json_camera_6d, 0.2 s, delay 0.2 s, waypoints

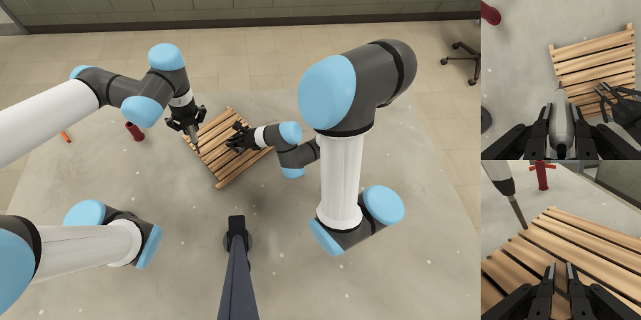R -35 -74 924, -73 5 68, 33 -84 42, 15. L -170 -109 771, 1 45 89, 91 -38 19, 27. Camera 844, 0 -45 -89
{"right": {"position": [-0.035, -0.074, 0.924], "rotation": [-0.598, -0.533, -0.599, 0.331, -0.844, 0.421], "gripper": 0.015}, "left": {"position": [-0.170, -0.109, 0.771], "rotation": [-0.424, -0.808, 0.409, 0.906, -0.381, 0.186], "gripper": 0.027}}

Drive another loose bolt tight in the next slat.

{"right": {"position": [-0.036, -0.073, 0.928], "rotation": [-0.601, -0.532, -0.596, 0.332, -0.845, 0.420], "gripper": 0.015}, "left": {"position": [-0.169, -0.113, 0.759], "rotation": [-0.423, -0.808, 0.410, 0.906, -0.381, 0.185], "gripper": 0.017}}
